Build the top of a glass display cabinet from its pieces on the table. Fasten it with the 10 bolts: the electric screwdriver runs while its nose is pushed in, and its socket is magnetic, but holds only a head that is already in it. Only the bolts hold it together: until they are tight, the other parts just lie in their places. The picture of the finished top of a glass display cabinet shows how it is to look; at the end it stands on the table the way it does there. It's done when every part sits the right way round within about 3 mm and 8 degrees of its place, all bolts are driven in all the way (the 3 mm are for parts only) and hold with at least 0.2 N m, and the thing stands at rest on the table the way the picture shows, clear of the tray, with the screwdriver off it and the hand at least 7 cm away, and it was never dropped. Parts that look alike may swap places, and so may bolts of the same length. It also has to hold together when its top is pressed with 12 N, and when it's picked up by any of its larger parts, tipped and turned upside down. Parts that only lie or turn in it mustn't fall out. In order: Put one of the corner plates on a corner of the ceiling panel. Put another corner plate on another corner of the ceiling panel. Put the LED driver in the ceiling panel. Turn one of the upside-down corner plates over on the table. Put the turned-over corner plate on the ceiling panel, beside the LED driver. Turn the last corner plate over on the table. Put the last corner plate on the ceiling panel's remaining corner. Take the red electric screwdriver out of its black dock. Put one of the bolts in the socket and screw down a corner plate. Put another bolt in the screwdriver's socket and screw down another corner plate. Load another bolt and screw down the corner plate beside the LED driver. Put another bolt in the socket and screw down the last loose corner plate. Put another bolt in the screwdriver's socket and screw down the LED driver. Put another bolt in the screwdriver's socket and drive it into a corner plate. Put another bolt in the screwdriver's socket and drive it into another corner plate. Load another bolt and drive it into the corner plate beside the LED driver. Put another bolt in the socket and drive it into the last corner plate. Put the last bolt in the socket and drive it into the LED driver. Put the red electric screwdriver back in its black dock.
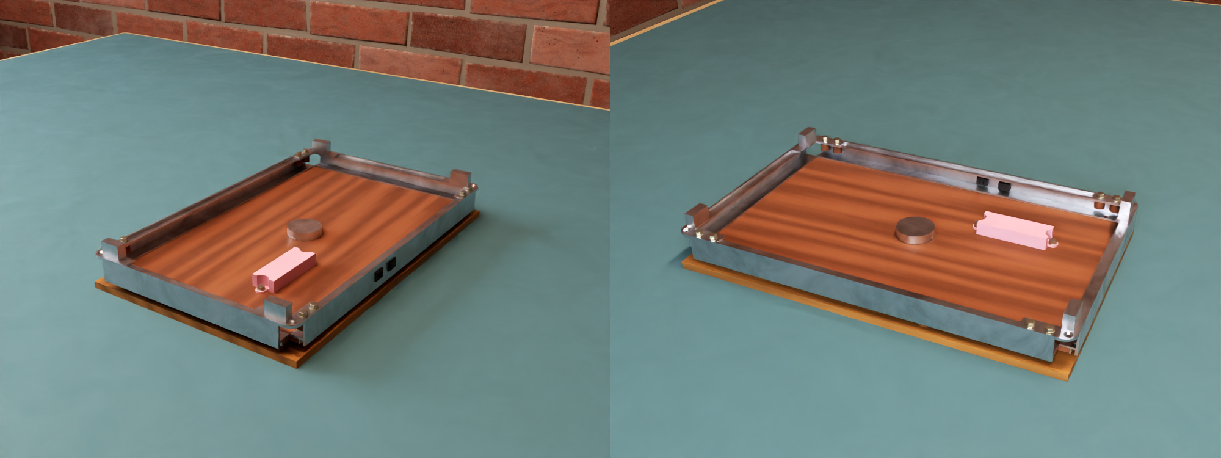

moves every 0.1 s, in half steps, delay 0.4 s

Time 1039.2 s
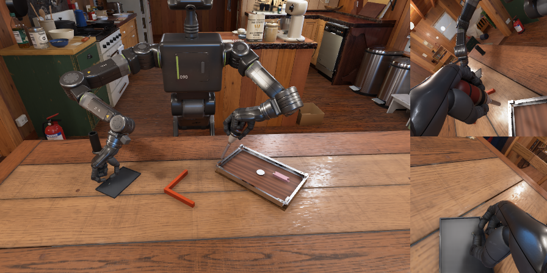C532 R408655419512597481415500447005t518533606i518561607m506543574r490540566l479539560e364586490 L527610434467595500590531468026t515474624i524434626m506432625r490457556l478458551e588603487

hold
R500500500
R500502500
R501504503500498500500
R501504503
hold
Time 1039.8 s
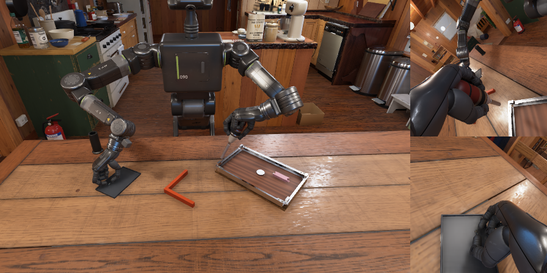C532 R408657419512597480415500447005t518533606i518561607m506543574r490540566l479539560e365587489 L527610434467595500590531468026t515474624i524434626m506432625r490457556l478458551e588603487

R499500502
R501500503
hold
R502500501t500503500i500498500
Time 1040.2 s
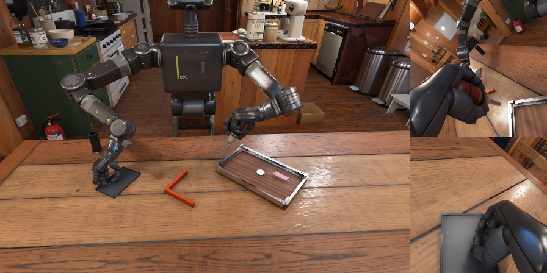C532 R408659419512597481416500446005t518533606i518561607m506543574r490540566l479539560e365588489 L527610434467595500590531468026t515474624i524434626m506432625r490457556l478458551e588603487

Rt500505500i500496500
Ri500496500
R499498502i501495500
Ri501495500
